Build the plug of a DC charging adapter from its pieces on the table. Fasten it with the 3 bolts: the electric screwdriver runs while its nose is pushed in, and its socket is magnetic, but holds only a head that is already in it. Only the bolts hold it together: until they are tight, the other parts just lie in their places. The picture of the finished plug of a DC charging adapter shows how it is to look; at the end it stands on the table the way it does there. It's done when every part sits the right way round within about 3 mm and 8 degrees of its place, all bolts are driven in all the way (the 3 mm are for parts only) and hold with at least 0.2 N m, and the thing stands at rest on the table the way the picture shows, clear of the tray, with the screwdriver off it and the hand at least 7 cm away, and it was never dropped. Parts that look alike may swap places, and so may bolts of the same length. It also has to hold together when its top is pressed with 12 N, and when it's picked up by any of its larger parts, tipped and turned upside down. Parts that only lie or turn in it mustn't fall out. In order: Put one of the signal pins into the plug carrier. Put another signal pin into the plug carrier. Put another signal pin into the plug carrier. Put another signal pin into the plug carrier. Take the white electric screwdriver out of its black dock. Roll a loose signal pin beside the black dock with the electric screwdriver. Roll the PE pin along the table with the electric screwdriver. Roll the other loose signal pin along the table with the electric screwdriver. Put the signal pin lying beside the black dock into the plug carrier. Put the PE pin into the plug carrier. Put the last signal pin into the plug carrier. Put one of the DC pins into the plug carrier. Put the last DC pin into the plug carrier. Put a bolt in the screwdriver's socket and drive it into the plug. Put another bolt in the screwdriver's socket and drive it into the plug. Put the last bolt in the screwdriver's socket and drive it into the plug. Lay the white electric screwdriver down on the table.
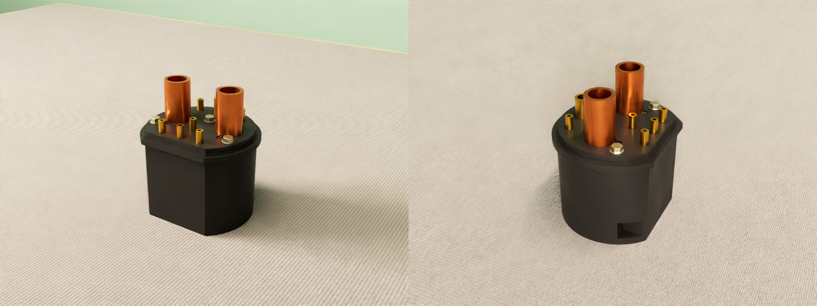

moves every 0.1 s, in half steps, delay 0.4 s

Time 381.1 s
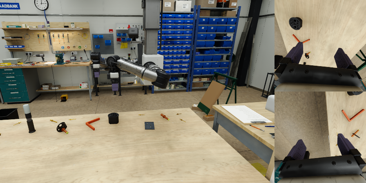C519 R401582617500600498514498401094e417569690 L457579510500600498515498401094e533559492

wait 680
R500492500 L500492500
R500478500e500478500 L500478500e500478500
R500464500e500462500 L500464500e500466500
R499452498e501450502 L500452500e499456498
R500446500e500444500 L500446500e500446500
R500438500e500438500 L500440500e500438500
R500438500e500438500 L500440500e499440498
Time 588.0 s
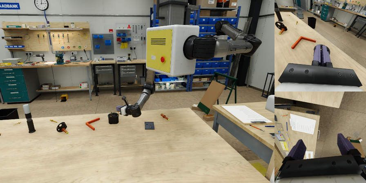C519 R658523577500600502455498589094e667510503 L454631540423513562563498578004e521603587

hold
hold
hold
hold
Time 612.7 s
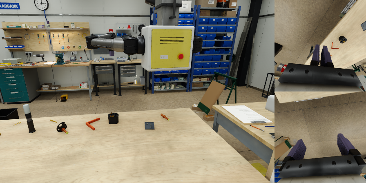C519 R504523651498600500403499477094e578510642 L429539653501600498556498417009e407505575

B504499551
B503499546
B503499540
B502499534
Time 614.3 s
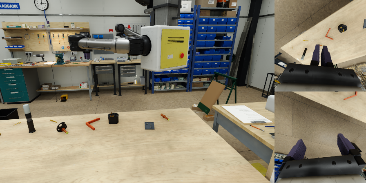C519 R457523629498600500420498440094e528510651 L387539601502600499584498446009e398505521

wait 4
R500502500 L500502500
R500506500 L500506500
R500514500 L500514500e500516500
R500524500 L500524500
R500530500e500532500 L500530500e500532500
R500534500 L500534500e500538500
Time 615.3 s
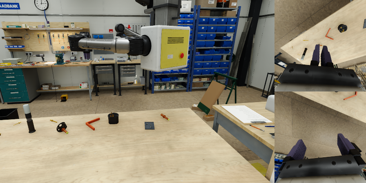C519 R457524629498600500420498440094e528510651 L387539601502600499584498446009e398505521

R500544500e499548498 L499544498e500548500
R500548500 L500548500e500550500
R500556500e500556500 L500556500e500556500
R500562500e500562500 L502562499e500560500
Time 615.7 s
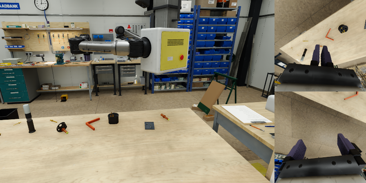C519 R457529629498600500420498440094e528514651 L387545601502600499584498446009e398509521

R500564500e500564500 L500566500e500564500
R500568500e500568500 L500568500e501570502
R500572500e500574500 L500570500e501574502
R502576499e499576503 L500576500e500574500
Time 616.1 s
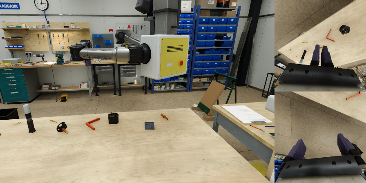C519 R457541629498600500420498440094e528525651 L387556601502600499584498446009e398520521

R500576500e499576503 L500578500e500576500
R500578500e497578504 L500578500e500578500
R500578500e497578504 L501576502e500578500
R500576500e497578506 L500576500e498578501
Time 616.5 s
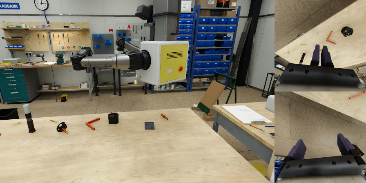C519 R457556629498600500420498440094e528540651 L387572600502600499584498447009e398535521

R500574500e495578507 L500576500e497576499
R499572498e494576510 L500574500e496574500
R499570498e492574511 L500568500e495570498
R500564500e492570514 L500564500e492566498
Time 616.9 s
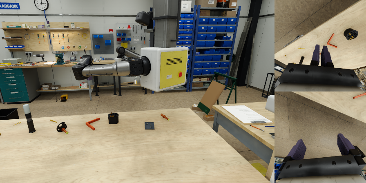C519 R457573629498600500420498440094e529557650 L387589601502600499584498446009e399552521

R500562500e493566516 L500562500e490564499
R500556500e492562518 L500556500e490558499
R500550500e490558519 L500550500e488554500
R498542501e490550519 L500542500e488546500
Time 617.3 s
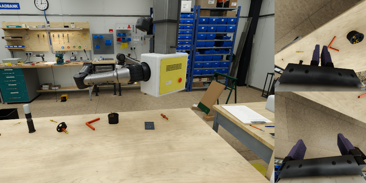C519 R457588629498600500420498440094e529572649 L387604601502600499584498446009e400568521

R498536501e490544519 L500536500e487540498
R500530500e490536519 L500528500e488532500
R500522500e492528518 L500522500e488524500
R500514500e491520517 L498514501e490516499
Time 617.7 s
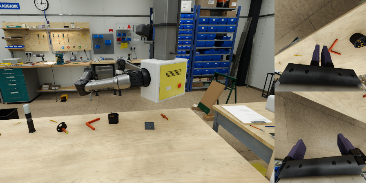C519 R457600629498600499420498440094e530585649 L387616601502600499584498446009e400580521

Re492512514 L498506501
Re493506513 Le495502498
hold
hold
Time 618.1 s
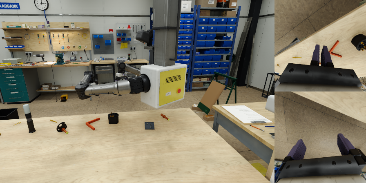C519 R457606629498600500420498440094e529591649 L387622600502600499584498446009e399587521

hold
hold
hold
R500504500 L500504500
